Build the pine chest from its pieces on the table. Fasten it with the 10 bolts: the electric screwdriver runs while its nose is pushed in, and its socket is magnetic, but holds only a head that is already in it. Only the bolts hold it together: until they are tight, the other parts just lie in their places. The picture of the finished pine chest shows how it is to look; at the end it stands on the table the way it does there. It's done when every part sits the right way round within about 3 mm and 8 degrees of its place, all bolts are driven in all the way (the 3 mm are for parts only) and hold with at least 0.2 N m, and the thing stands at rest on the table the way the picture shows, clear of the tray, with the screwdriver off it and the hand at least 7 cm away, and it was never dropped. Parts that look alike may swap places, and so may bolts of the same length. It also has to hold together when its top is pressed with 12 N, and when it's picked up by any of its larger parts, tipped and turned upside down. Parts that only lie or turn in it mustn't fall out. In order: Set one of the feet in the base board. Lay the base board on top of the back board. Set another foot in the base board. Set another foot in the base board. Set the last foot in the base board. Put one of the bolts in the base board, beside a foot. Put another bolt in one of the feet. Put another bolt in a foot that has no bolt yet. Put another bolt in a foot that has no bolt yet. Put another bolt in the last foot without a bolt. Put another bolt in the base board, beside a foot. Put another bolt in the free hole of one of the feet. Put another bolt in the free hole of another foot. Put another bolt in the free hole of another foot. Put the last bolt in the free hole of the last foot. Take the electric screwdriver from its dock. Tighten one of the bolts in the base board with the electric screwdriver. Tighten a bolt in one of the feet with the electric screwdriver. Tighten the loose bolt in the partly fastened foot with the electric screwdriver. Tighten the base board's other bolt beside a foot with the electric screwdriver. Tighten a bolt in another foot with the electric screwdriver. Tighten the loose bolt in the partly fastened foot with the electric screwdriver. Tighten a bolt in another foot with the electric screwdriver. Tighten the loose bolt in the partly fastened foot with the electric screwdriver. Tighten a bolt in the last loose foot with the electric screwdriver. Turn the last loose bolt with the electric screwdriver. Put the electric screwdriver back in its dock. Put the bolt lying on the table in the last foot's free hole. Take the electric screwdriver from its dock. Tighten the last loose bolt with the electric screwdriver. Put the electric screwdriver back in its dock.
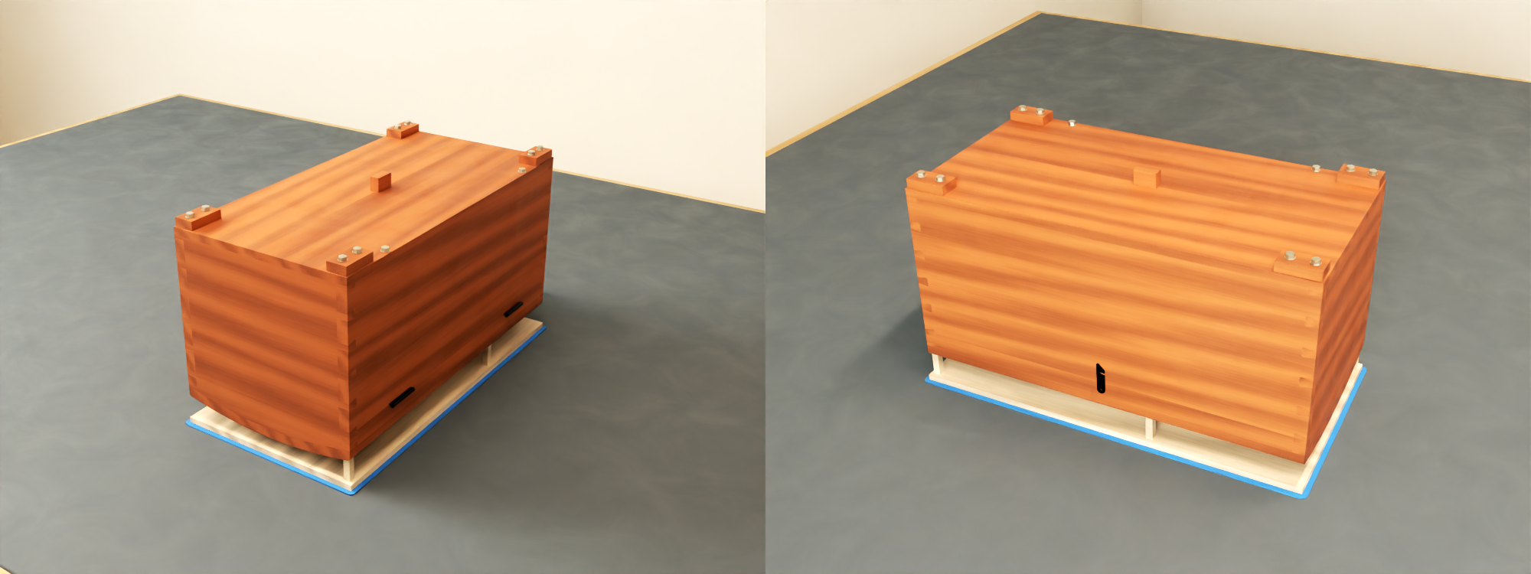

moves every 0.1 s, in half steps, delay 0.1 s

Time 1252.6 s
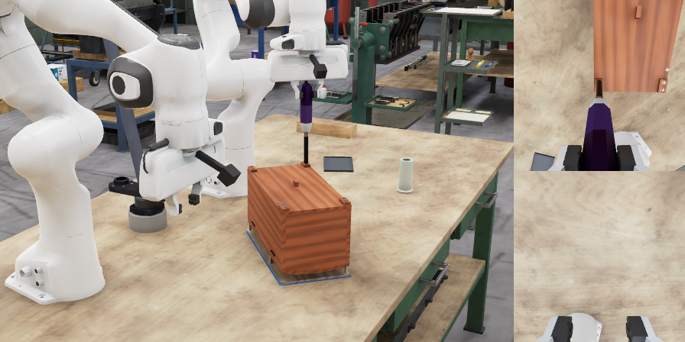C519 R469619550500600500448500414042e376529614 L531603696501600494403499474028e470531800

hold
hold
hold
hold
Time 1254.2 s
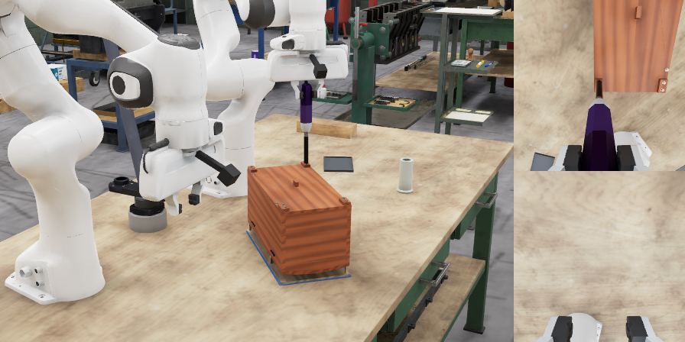C519 R469619550500600500448500414042e376529614 L531603696501600494403500474028e470531800

hold
hold
hold
hold
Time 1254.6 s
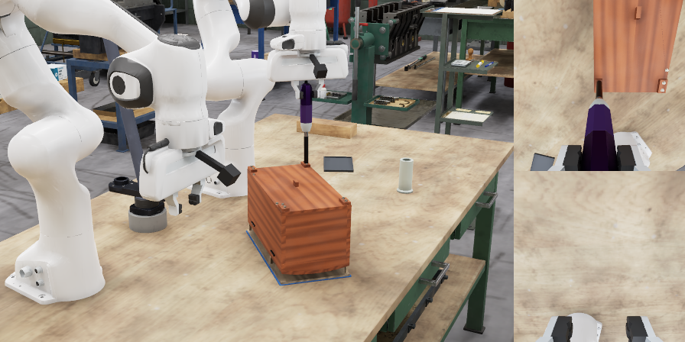C519 R469619550500600500448500414042e376529614 L531603696501600494403500474028e470531800

hold
hold
hold
hold
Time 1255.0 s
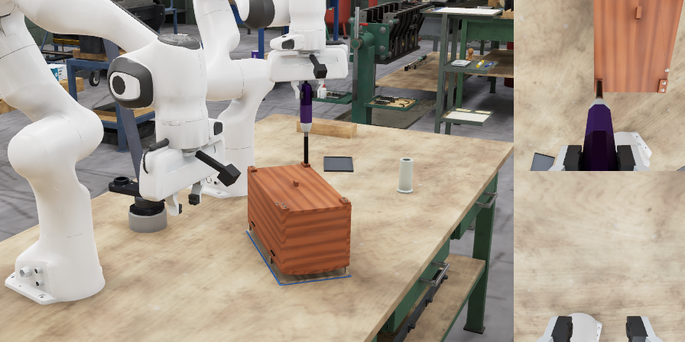C519 R469619550500600500448500414042e376529614 L531603696501600494404500474028e470531800

hold
hold
hold
hold
